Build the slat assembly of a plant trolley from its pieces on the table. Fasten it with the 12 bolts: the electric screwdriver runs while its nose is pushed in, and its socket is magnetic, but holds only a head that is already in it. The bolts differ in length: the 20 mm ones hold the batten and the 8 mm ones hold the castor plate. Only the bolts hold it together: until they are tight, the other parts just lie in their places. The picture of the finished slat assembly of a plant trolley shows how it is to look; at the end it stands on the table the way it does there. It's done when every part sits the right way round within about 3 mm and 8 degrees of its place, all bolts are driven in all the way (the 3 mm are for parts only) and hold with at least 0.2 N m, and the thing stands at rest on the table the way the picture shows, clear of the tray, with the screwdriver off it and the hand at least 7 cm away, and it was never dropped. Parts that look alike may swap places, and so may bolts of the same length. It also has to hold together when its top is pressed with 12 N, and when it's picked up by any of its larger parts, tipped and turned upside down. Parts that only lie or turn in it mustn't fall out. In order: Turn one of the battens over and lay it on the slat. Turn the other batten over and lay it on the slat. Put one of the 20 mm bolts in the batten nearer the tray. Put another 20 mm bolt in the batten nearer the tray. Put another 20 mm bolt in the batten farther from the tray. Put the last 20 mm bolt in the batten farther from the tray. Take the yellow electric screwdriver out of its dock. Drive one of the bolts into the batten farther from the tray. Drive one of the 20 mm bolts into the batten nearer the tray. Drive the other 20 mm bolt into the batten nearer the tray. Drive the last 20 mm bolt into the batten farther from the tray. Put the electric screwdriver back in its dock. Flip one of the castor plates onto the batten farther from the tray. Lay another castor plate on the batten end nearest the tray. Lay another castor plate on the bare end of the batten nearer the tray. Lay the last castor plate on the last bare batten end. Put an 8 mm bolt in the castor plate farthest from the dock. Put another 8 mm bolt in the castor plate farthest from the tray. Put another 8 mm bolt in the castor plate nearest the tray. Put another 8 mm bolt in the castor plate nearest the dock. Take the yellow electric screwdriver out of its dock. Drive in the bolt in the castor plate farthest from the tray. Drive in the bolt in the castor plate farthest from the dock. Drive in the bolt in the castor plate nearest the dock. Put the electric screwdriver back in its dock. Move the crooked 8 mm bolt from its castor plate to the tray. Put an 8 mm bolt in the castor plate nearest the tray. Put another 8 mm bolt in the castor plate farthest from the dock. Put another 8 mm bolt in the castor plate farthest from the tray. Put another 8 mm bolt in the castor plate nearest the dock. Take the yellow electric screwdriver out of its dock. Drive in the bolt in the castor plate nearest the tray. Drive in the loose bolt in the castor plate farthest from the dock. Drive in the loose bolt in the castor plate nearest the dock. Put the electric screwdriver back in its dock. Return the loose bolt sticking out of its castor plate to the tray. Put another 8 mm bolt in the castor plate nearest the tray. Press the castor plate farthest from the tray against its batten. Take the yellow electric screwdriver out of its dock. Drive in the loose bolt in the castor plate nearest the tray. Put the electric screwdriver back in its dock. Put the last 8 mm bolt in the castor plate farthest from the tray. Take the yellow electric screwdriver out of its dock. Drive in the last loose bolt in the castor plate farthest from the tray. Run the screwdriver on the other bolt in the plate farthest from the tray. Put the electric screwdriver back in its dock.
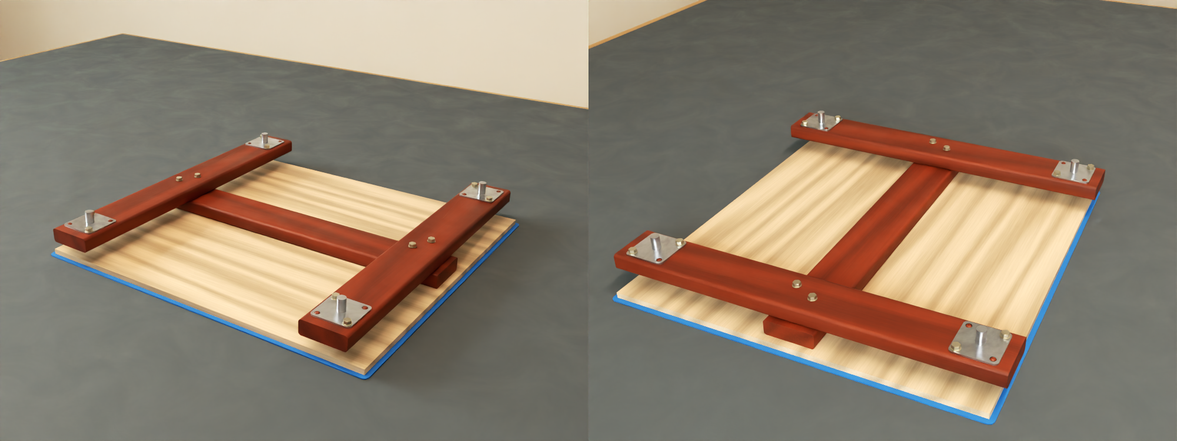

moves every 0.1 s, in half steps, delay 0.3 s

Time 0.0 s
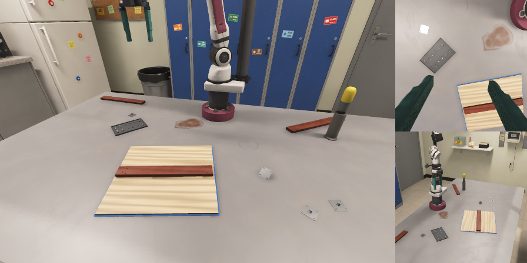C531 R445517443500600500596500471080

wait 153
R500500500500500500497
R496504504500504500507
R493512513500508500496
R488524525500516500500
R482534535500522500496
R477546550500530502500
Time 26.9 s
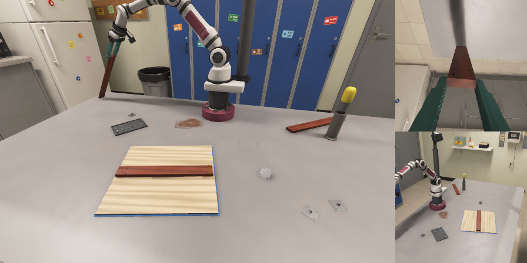C531 R376542524445581519462495408040

R496498502457564515500
R498500502455566517500
R500500500455568517500
R500498500453568515500
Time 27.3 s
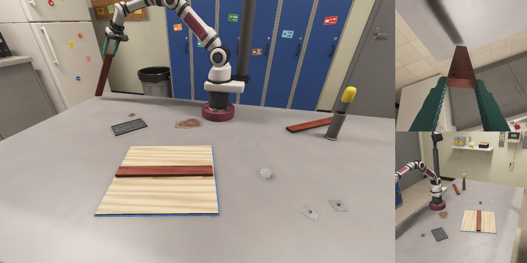C531 R374540525445581519434472430040

R502498500453566515500
R500498500453566517500
R500498500453568517500
R500498500453568515500
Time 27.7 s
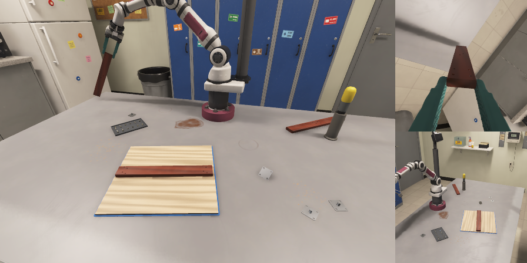C531 R374540525445581519417446490040

R500500500453568515500
R498500500453568515500
R498500500455568515500
R498498500455568517500
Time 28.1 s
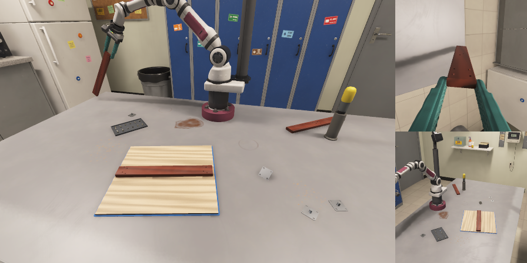C531 R374540525445581519430443542040

R500498500453568517500
R502498500453568515500
R500500500453566515500
R502508500459560515500
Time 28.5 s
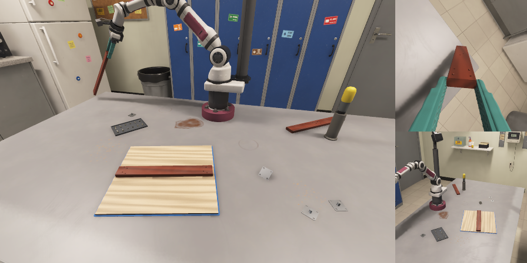C531 R374540525445581519470459586040

R506520500465552510500
R516530495474538504500
R531540488482524495500
R547546483487512489500
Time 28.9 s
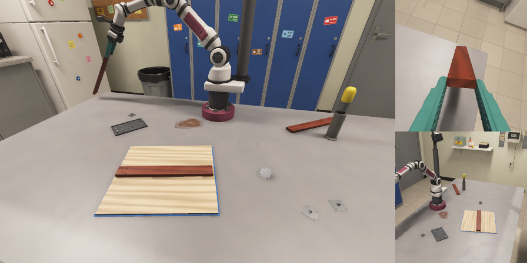C531 R375542525445582519521492597040

R559548480491504483500
R567556477492500476500
R568562475492500472500
R568568475492500472500
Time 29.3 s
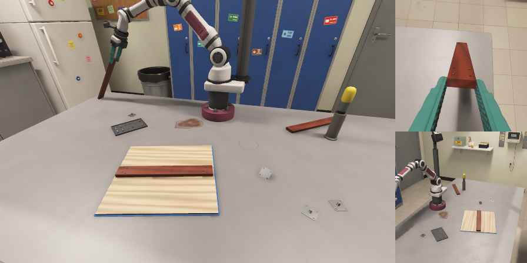C531 R382550522451585517532500595040

R569570477490500473500
R565570480490498473500
R555572482492498472500
R547576485492500472500
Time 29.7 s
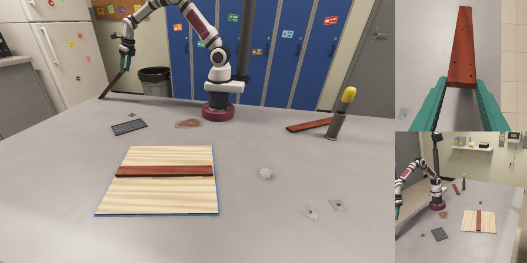C531 R396564517466593512533500594041

R543580487492500472500
R537580487492500474500
R531578488490500475500
R523574490490500475500
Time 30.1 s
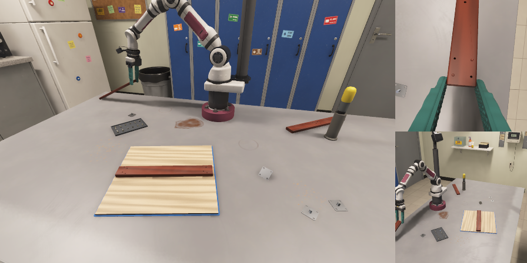C531 R409582513487599505532500595041

R518570495493500478500
R512560497495500484500
R510546499497500488500
R506532500497500490500
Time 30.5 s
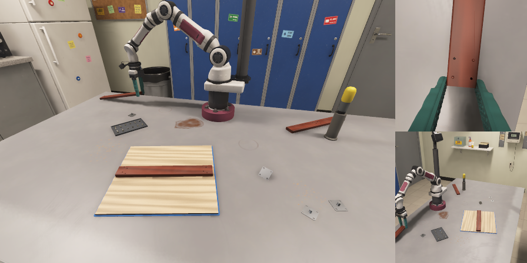C531 R414598511505600498533500595040

R504522500497500492500
R502516500
R500510500500500498500
R500506500
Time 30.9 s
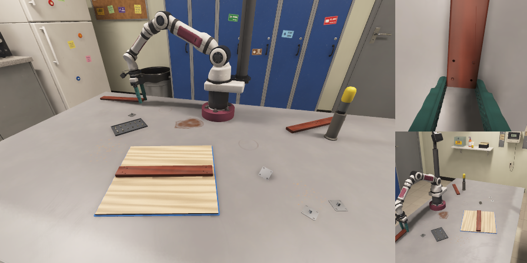C531 R416606511513599496533500595040

R500502500
hold
hold
hold
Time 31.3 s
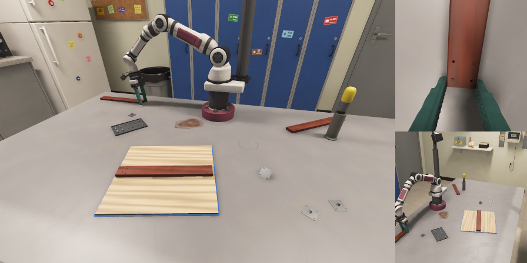C531 R416607511514599496533500595040

R500500500500500500520
hold
hold
hold
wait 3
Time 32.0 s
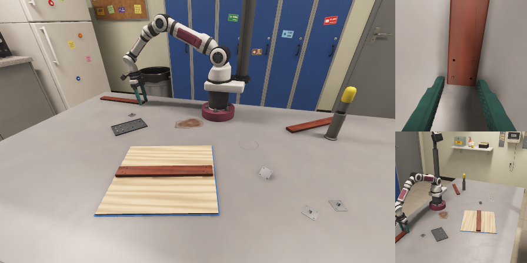C531 R416607511514599496533500595055

R500498500
R500494500
R500486500
R500478500
R500472500
R500472498
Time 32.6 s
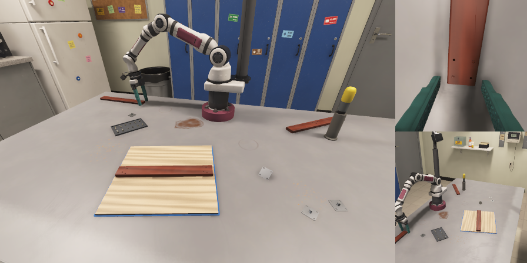C531 R416607511514599496533500595060

R500478498
R498486500
R498492500
R500496500
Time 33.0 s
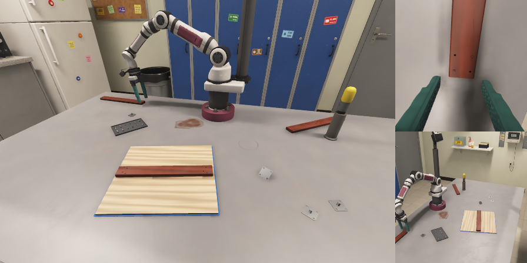C531 R416601511513599496533500595060

hold
hold
hold
hold
